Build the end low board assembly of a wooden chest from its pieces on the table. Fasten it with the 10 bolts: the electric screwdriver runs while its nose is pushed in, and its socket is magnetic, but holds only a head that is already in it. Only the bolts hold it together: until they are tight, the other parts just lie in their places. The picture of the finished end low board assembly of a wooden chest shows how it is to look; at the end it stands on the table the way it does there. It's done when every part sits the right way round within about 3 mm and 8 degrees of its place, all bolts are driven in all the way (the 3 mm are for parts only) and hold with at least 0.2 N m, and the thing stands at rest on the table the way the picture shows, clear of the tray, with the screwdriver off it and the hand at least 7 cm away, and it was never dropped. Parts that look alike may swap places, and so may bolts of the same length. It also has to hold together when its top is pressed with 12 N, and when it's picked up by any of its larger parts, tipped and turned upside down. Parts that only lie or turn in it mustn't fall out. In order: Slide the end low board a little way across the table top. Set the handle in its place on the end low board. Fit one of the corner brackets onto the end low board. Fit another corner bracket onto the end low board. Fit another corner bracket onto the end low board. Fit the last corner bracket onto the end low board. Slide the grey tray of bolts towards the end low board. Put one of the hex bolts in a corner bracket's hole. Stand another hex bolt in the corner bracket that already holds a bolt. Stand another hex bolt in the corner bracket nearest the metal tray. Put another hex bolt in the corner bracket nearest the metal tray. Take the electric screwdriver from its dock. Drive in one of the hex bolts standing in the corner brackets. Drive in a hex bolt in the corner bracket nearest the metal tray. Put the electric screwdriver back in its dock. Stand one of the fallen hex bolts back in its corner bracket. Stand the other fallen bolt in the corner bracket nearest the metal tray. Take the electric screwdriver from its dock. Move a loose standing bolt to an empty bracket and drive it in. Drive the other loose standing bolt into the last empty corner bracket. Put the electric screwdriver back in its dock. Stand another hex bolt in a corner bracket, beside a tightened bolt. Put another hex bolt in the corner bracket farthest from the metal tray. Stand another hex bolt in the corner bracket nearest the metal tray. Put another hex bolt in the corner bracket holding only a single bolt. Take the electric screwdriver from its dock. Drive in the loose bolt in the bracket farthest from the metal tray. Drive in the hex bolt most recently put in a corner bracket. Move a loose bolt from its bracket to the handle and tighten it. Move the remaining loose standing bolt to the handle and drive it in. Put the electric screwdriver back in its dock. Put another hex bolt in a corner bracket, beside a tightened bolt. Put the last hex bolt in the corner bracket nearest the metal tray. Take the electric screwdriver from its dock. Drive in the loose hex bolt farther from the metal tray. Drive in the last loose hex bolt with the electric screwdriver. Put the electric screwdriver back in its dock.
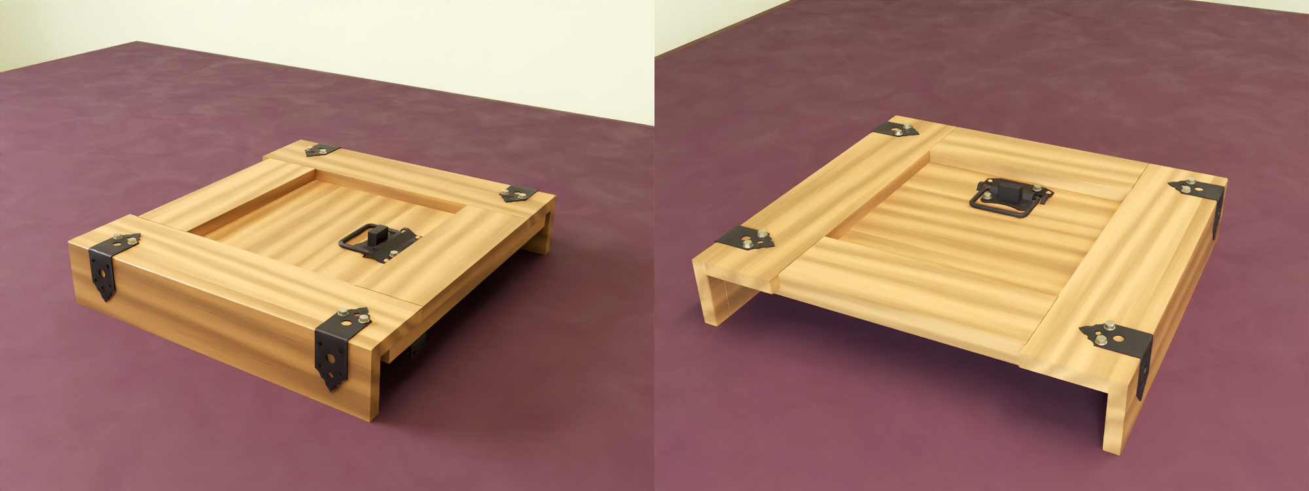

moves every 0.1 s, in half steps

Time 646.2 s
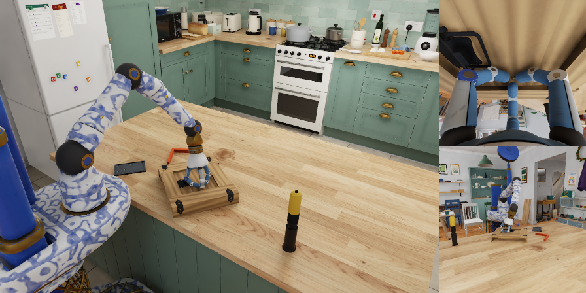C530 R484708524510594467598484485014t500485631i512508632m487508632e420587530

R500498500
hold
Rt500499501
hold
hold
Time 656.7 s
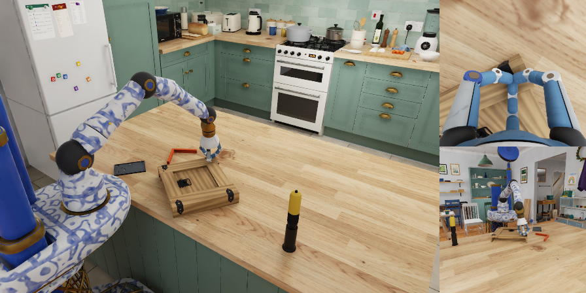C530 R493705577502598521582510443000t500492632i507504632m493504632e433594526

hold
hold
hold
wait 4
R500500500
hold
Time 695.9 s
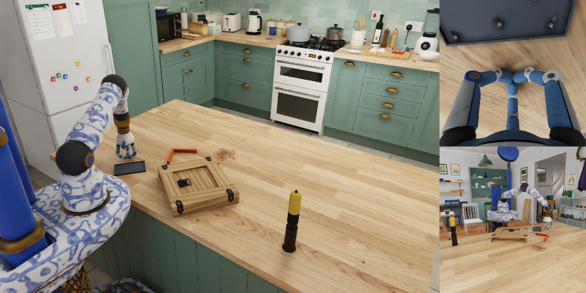C530 R379720605501600500405501531001t500492633i508505633m492504633e401602544

Rt500501498i497498497m503498497
Rt500502497i495497496m505497496
Rm504498497
R501496499i496498497
R501488499
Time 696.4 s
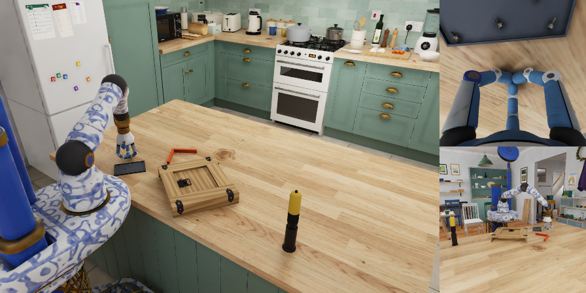C530 R379719604501600500405501531001t500491632i507504632m493504632e401601544

R500472500
R499454501
R501434499
R513420491500502500500
R535424479499508501500
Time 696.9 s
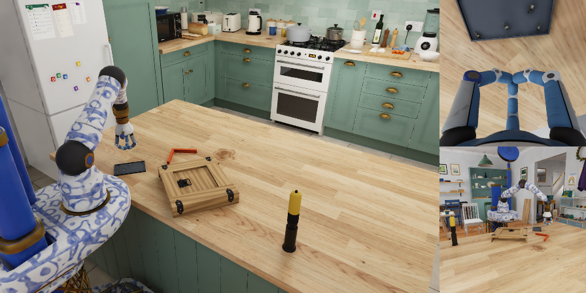C530 R381704603501600501405501532001t500491632i507504632m493504632e402592539

R562450464499518501500m503498498
R584476452499526501500
R592492447500528500500
R594498445500528500500
R594500442497526500500
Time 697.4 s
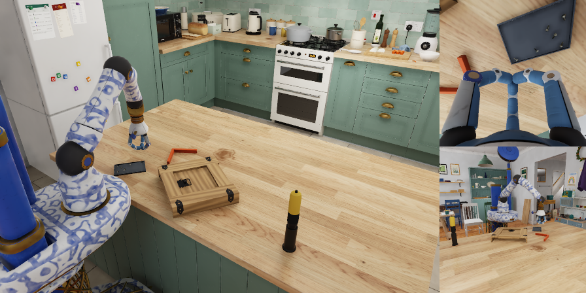C530 R404699591500600501415500553000t500491632i507504632m493504632e412581528

R593500444497526500500
R592500447500526500500
R590502449500526500500
R591502448499526499500
R591502448499526499500
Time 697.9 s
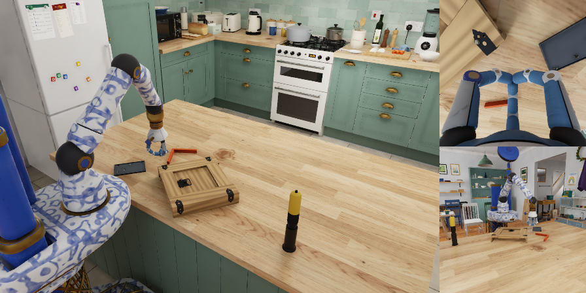C530 R429699577501600500431500572000t500491632i507504632m493504632e422576519

R590500447500526500500
R590498444500526500500m503497498
R590500444499526499500
R590500444497526500500
R593500444500526500500
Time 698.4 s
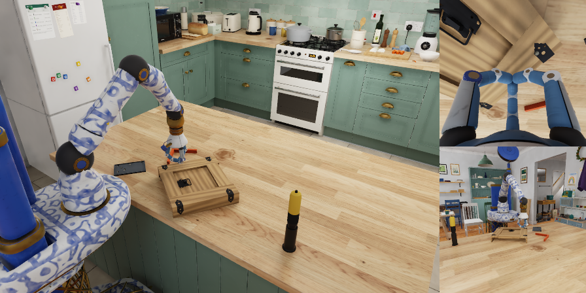C530 R454699563500600499450501587000t500491632i507504632m493504632e431575510

R590504447500526500500
R577510453500522500500
R558522465499518499500m503498497
R530532483
R506534497
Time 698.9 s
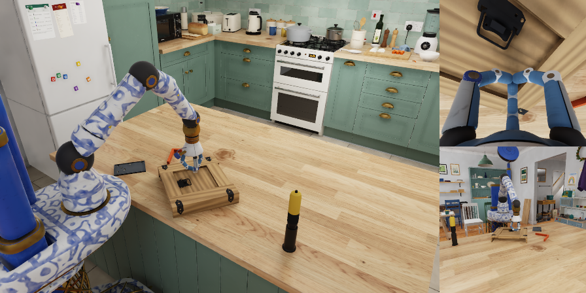C530 R469705554500600499464501593000t500491632i507504632m493504632e439579505

R497528500
R499520499t500502499i497498498
R501512499
R501508499
hold
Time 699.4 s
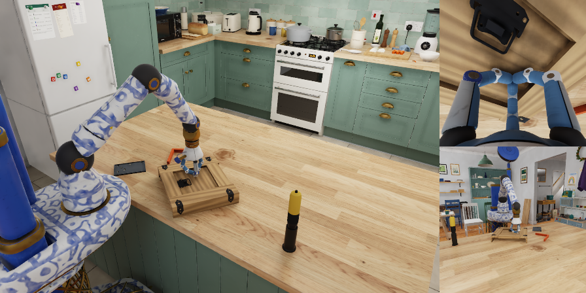C530 R469709554501600499464501593000t500491632i507504632m493504632e440582507

hold
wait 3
R500500500501500501500i498498498m502498498
Rt500501500i499499500m501499500
Rt500499500i501500500m499500500
Rt500498500i501501500m499501500
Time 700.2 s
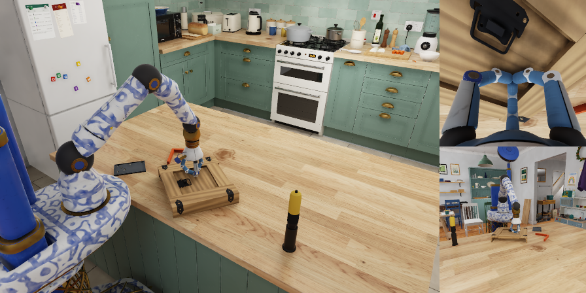C530 R469709554500600500464500593001t500491632i507504632m493504632e441582507

Rt500498500i502501500m498501500
Rt500497500i503502500m497502500
Rt500496500i504502500m496502500
Ri504502500
Rm497502500
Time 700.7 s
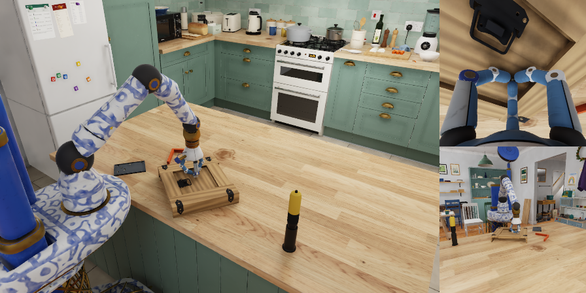C530 R469709554500600500464500593010t500486632i511506632m489506632e441582507

Rm498501501
Rt500499501i501501501m499501501
hold
R500498500
R500492500
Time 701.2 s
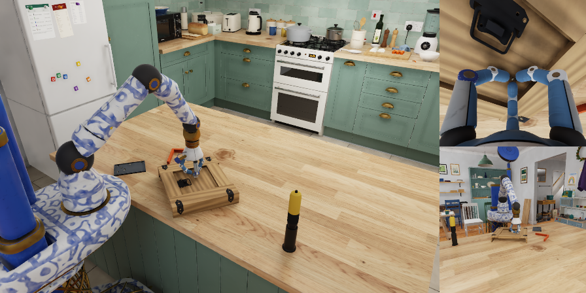C530 R469709554500600500464500593013t500485633i513507633m487507633e441582507

R500486500
R499484501500498500500
R499486501500494500500
R499488501500486500500
R499492501500476500500
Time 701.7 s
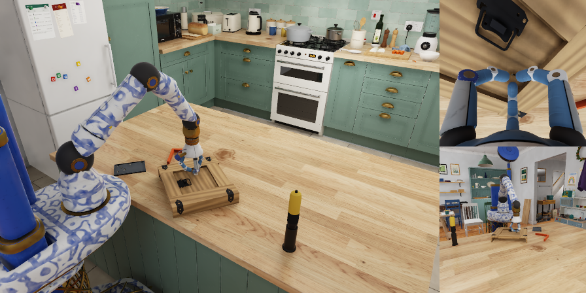C530 R469705554500600500459500591014t500485633i513507633m487507633e440580505

R498494504500466500500
R498494507500458500500
R497492508500452500500
R497490508500448500500
R497490508500446500500
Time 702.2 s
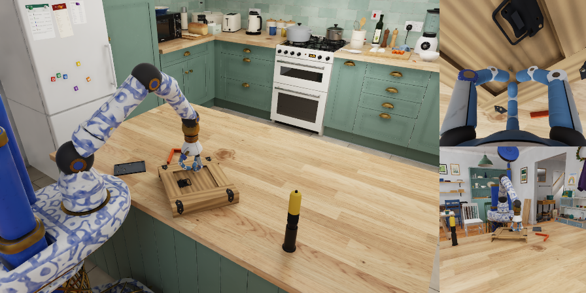C530 R467704555500600500430500572014t500485633i513507633m487507633e442580503

R497490508500446500500
R498492507500450500500
R498494507500456500500
R496494507500462500500
R496494507500468500500
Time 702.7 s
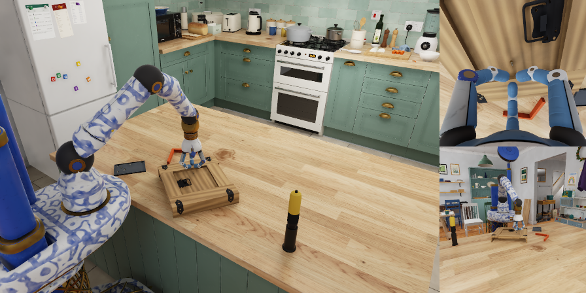C530 R466701556501600500405501530014t500485633i513507633m487507633e444581501

R498496504500474500500
R500496503500480500500
hold
hold
R501500501500500500500
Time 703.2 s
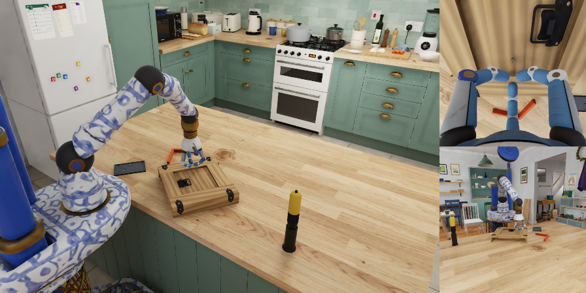C530 R465700556501600500401501516014t500485633i513507633m487507633e444581500

hold
R500500500
hold
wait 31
R502502496508502503500
R503508492517502506500
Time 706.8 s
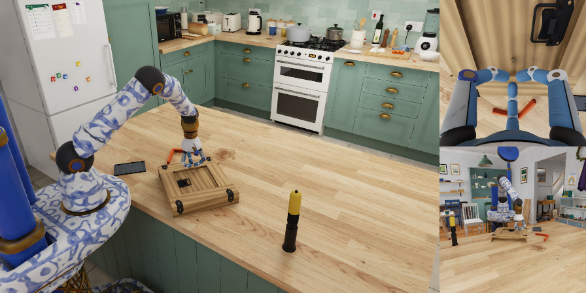C530 R466701556500600502401500516014t500485633i513507633m487507633e445581499

R505512485524504508500
R505514482529506508500
R504514480531506510500
R503512483528504509500
R503512489522504506500
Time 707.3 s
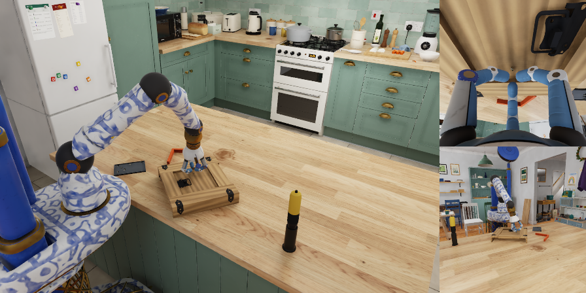C530 R466704553493596526402488519014t500485633i513507633m487507633e452583484

R502510493515502505500
R500510494508502503500
R500512497504500502500
hold
R500502500
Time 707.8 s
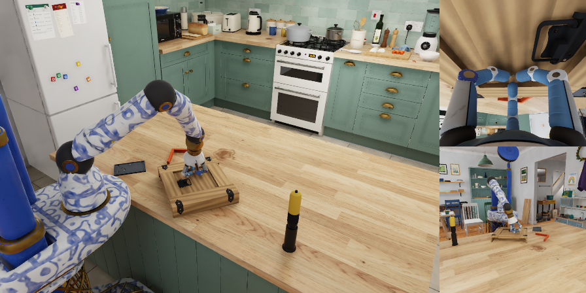C530 R466706553491594533403484518014t500485633i513507633m487507633e456586478

hold
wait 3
R500502500
R500504500
R501504499
R501504499
